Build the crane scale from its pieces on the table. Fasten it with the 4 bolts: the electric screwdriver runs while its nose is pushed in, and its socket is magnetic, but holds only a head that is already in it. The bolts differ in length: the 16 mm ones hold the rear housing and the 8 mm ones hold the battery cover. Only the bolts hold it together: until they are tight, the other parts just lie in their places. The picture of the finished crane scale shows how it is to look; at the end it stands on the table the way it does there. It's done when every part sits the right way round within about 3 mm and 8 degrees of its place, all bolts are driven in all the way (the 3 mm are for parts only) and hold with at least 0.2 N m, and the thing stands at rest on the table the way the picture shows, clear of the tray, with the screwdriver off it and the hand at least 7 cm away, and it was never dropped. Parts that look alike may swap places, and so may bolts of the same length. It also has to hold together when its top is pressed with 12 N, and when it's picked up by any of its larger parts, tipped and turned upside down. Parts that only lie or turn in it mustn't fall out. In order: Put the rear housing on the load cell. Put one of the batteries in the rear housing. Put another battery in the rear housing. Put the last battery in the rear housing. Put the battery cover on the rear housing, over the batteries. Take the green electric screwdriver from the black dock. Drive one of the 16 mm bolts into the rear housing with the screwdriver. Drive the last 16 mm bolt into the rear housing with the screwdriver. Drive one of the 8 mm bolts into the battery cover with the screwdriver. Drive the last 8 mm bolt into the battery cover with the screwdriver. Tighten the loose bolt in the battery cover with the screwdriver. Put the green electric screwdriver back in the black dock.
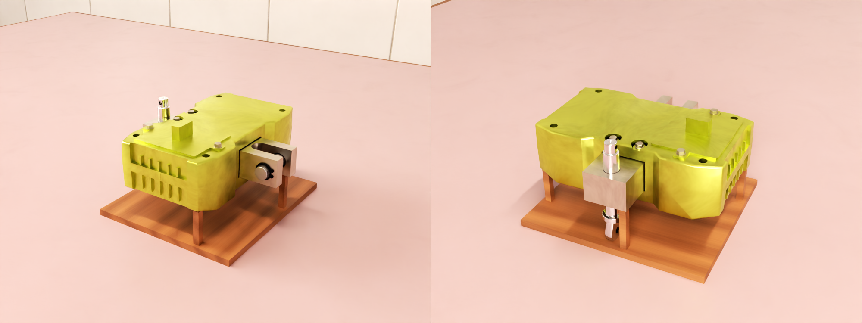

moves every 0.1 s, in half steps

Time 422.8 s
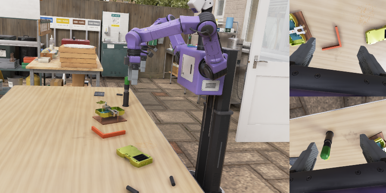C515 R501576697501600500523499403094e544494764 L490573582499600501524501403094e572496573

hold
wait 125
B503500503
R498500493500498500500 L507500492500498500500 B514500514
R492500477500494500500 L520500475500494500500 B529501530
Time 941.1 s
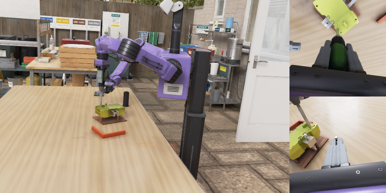C515 R433614674462528412408500540002e493541769 L444587635499600502470502405032e485531561

hold
hold
hold
hold
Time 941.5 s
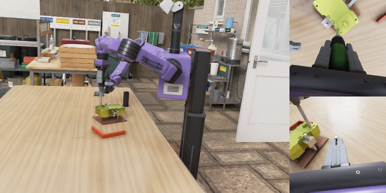C515 R433614674462528412408500540002e493541769 L444587635499600502470502405032e485531561

hold
hold
hold
hold
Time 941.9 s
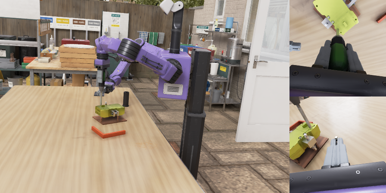C515 R433614674462528412408500540002e493541769 L444587635499600502470502405032e485531561

hold
hold
hold
hold
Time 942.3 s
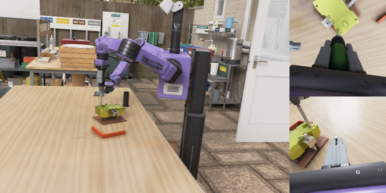C515 R433614674462528412408500540002e493541769 L444587635499600502470502405032e485531561

hold
hold
hold
hold
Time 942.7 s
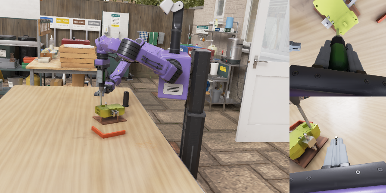C515 R433614674462528412408500540002e493541769 L444587635499600502470502405032e485531561

hold
hold
hold
hold
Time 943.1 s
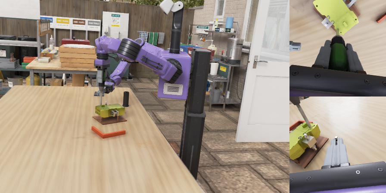C515 R433614674462528412408500540002e493541769 L444587635499600502470502405032e485531561

hold
hold
hold
hold
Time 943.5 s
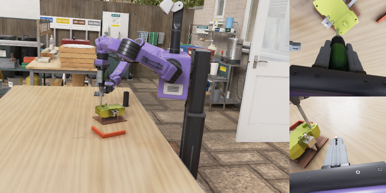C515 R433614674462528412408500540002e493541769 L444587635499600502470502405032e485531561

hold
hold
hold
hold
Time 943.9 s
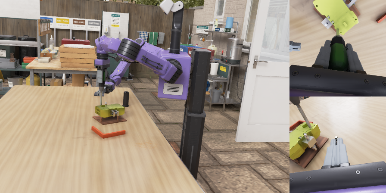C515 R433614674462528412408500540002e493541769 L444587635499600502470502405032e485531561

hold
hold
hold
hold
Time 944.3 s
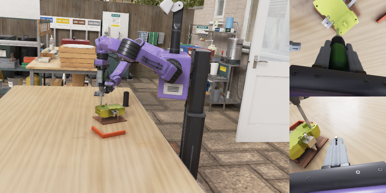C515 R433614674462528412408500540002e493541769 L444587635499600502470502405032e485531561

hold
hold
hold
hold
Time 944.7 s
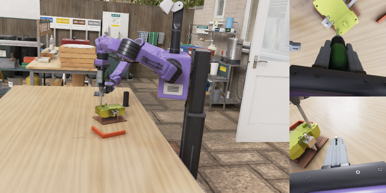C515 R433614674462528412408500540002e493541769 L444587635499600502470502405032e485531561

hold
hold
hold
hold
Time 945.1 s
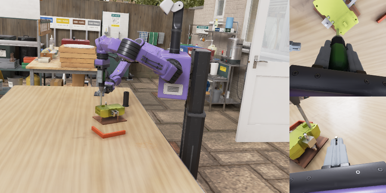C515 R433614674462528412408500540002e493541769 L444587635499600502470502405032e485531561

hold
hold
hold
hold
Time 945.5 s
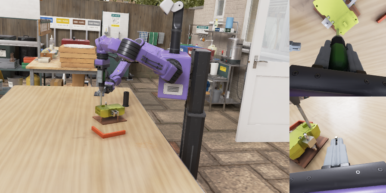C515 R433614674462528412408500540002e493541769 L444587635499600502470502405032e485531561

hold
hold
hold
hold
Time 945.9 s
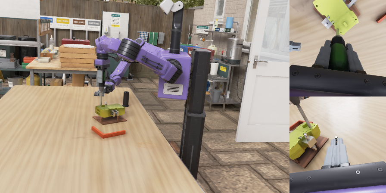C515 R433614674462528412408500540002e493541769 L444587635499600502470502405032e485531561

hold
hold
hold
hold
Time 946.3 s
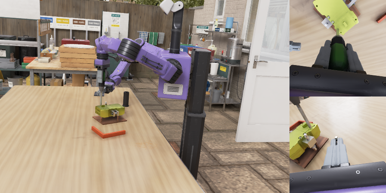C515 R433614674462528412408500540002e493541769 L444587635499600502470502405032e485531561

hold
hold
hold
hold
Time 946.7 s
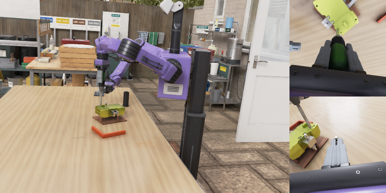C515 R433614674462528412408500540002e493541769 L444587635499600502470502405032e485531561

hold
hold
hold
hold
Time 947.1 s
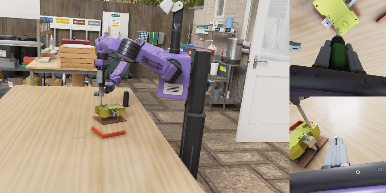C515 R433614674462528412408500540002e493541769 L444587635499600502470502405032e485531561

hold
hold
hold
hold
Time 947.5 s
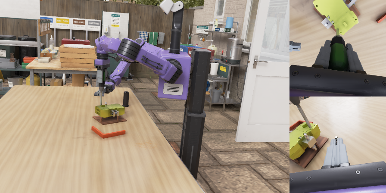C515 R433614674462528412408500540002e493541769 L444587635499600502470502405032e485531561

hold
hold
hold
hold
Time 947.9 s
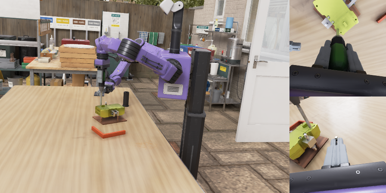C515 R433614674462528412408500540002e493541769 L444587635499600502470502405032e485531561

hold
hold
hold
hold
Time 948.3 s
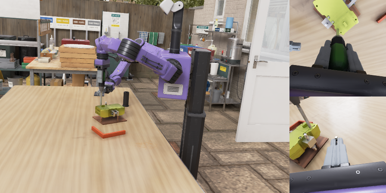C515 R433614674462528412408500540002e493541769 L444587635499600502470502405032e485531561

hold
hold
hold
hold
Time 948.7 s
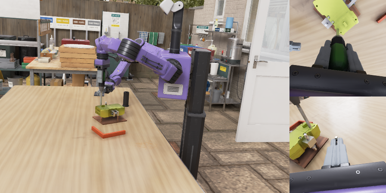C515 R433614674462528412408500540002e493541769 L444587635499600502470502405032e485531561

hold
hold
hold
hold
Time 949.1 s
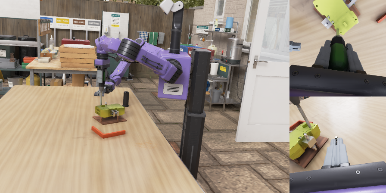C515 R433614674462528412408500540002e493541769 L444587635499600502470502405032e485531561

hold
hold
hold
hold
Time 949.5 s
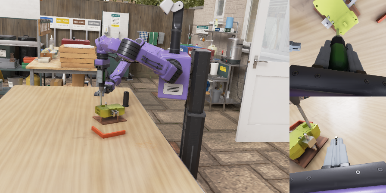C515 R433614674462528412408500540002e493541769 L444587635499600502470502405032e485531561

L499504498
L501500498
L501496498
L501496498
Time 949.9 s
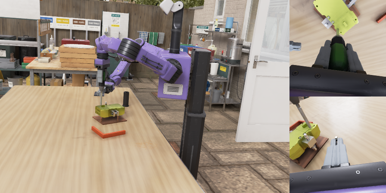C515 R432614674462528412408500540002e493541769 L444586635499600502470502405032e486530561

L499496498
hold
L500496500
hold
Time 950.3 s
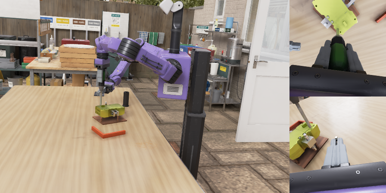C515 R432615674462528412408500540002e493541769 L444586635499600501470501405032e486530561

hold
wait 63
L500498500
hold
L500500500
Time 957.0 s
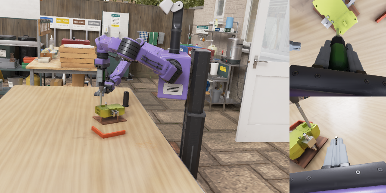C515 R432615674462528412408500540002e493541769 L444586635499600501470501405032e486530561

hold
L500500500
L500500500
L500498500
hold
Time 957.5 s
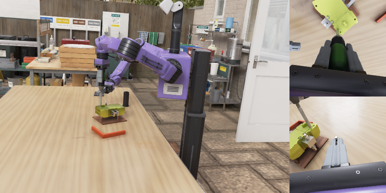C515 R432614674462528412408500540002e493541769 L444586635499600501470501405032e486530562

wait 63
L500498500
L500500500
L500502500
hold
L500504500
L500506500
L500508500
L500508500
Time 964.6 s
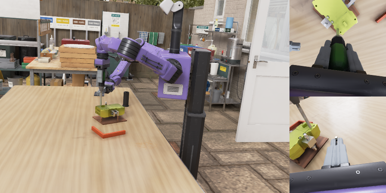C515 R432614674462528412408500540002e493541769 L444587635499600501470501405032e486530561

hold
hold
hold
hold
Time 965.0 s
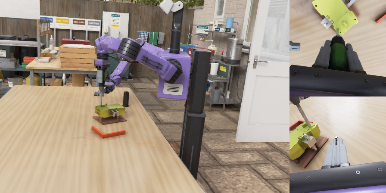C515 R432614674462528412408500540002e493541769 L444587635499600501470501405032e486530561

hold
hold
hold
hold
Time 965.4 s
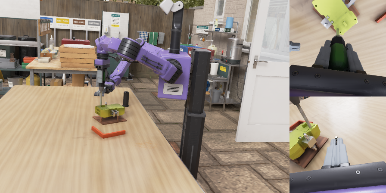C515 R432614674462528412408500540002e493541769 L444587635499600501470501405032e486530561

hold
hold
hold
hold
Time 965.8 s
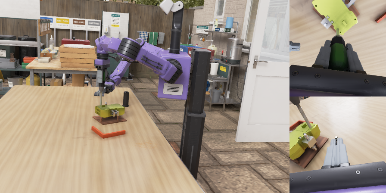C515 R432614674462528412408500540002e493541769 L444587635499600501470501405032e486530561

hold
hold
hold
hold
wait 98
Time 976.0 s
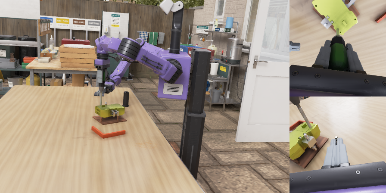C515 R432614674462528412408500540002e493541769 L444587635499600501470501405032e486530561

hold
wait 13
L500502500
L500488500
L499468502
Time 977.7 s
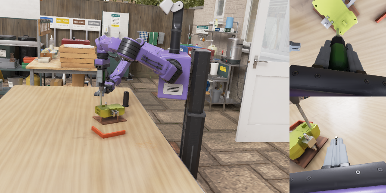C515 R432615674462528412408500540002e493541769 L444586635499600501470501405032e486530561

L495446511
L492428527
L485430552e485466556
L475440576
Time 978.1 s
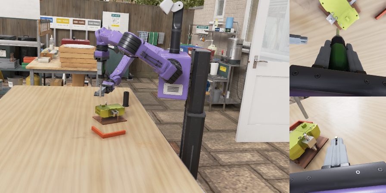C515 R432614674462528412408500540002e493541769 L442574641499600501470501405032e486524567

L468452593
L468462601e470480602
L470472602
L470484600
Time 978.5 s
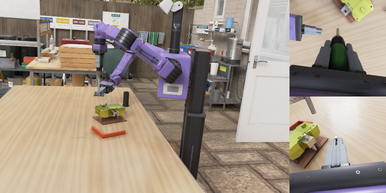C515 R432614674462528412408500540002e493541769 L436568659500600501470501405032e480520584

L472500586
L477516570e483518572
L484526545
L493528525
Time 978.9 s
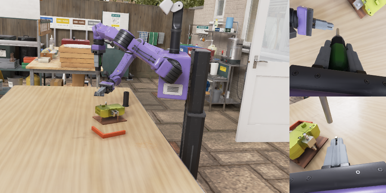C515 R432615674462528412408500540002e493541769 L432571671499600501470501405032e477522599

L498518508
L502508501500500500500
hold
hold
hold
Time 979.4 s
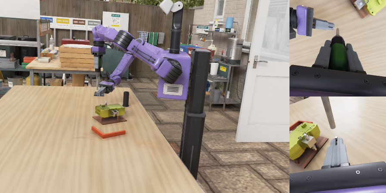C515 R432614674462528412408500540002e493541769 L432573671499600501470501405032e476523599

hold
hold
hold
L500498500
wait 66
L501498502
L506498508
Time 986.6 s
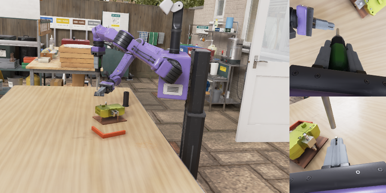C515 R432615674462528412408500540002e493541769 L431573671499600501470501405032e476523600

L508500515
L509504519
L507508517
L505512510
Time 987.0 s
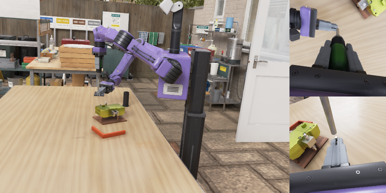C515 R432615674462528412408500540002e493541769 L433574674499600501470501405032e476523602

L503512505
L502510501
L502508501
hold
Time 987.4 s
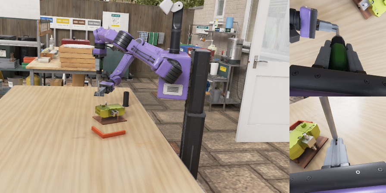C515 R432615674462529412408500540002e493541769 L433576675499600501470501405032e476524602

hold
R500496500
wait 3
L500500500501504498500
L500500500501524498500
L500500500500544500500e489520497
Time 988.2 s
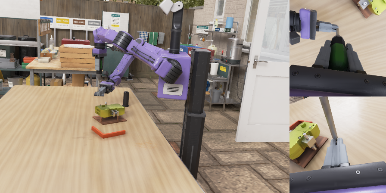C515 R432615674462529412408500540002e493541769 L433576675500600501462501407032e476524602

L500500500500558500500
L501500498500562500500
L501500498500562500500
L501500498500564500500e487526494
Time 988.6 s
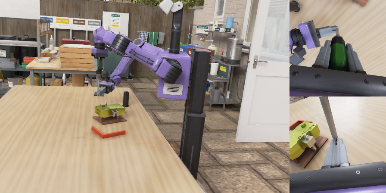C515 R432615674462529412408500540002e493541769 L433576675500600501430501428032e474528601

L500500500500562500500
L500500500500562500500
L500502500500562500500
L500500500500562500500e490526499
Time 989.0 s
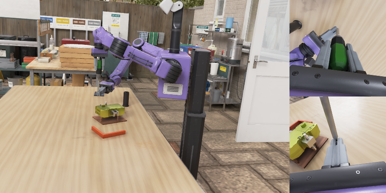C515 R432615674462529412408500540002e493541769 L433576675500600501408501461032e472532601

L500500500500562500500
L500500500500552500500
L500502500500514500500
L502502501500472500500
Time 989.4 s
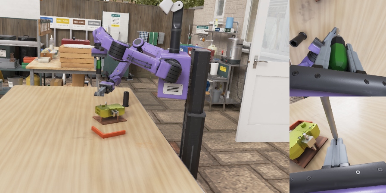C515 R432615674462529412408500540002e493541769 L433576675501600501401501483032e471535601

L502502501500442500500e506484500
L502500499500440500500
L501500498500458500500
L501500498
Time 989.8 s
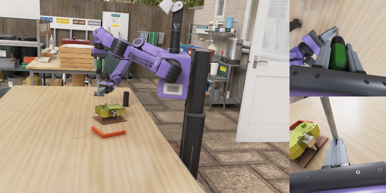C515 R432615674462529412408500540002e493541769 L433576675500600501412501453032e472532600

hold
hold
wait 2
L500502500500498500500
L500500500500484500500
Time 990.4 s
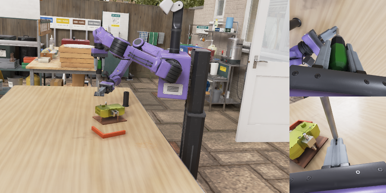C515 R432615674462529412408500540002e493541769 L433576675500600501412501452032e472532600

L500500500500468500500
L501498498500456500500
L502498499500452500500e506488502
L502500499500452500500
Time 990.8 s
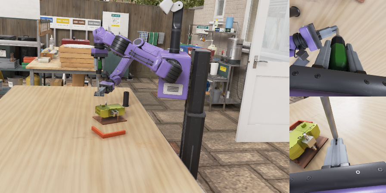C515 R432615674462529412408500540002e493541769 L433576675500600502428501430032e473529601

L502500499498454499500
L502500501498454499500
L502500501500454500500
L501500502500452500500
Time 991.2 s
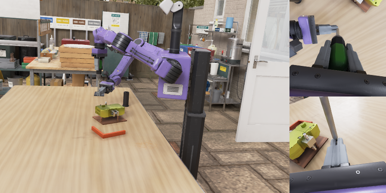C515 R432615674462529412408500540002e493541769 L433576675500600501452501412032e475526601

L501500502500454500500e505488504
L501500502500454500500
L502500501500454500500
L500500500500452500500
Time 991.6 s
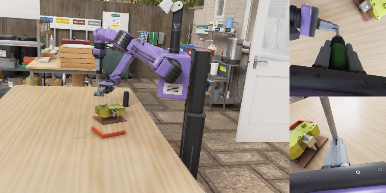C515 R432615674462529412408500540002e493541769 L433576675500600501479501402032e476524602

L500500500500454500500e507488504
L500500500500454500500
L501500498500460500500
L501502498500492500500
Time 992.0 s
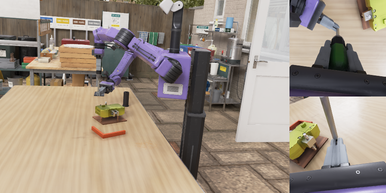C515 R432615674462529412408500540002e493541769 L433576675500600501506501400032e477521603

L502502499500530500500
L501502498499556502500e488522492
L501502498500562500500
L501502498500544500500
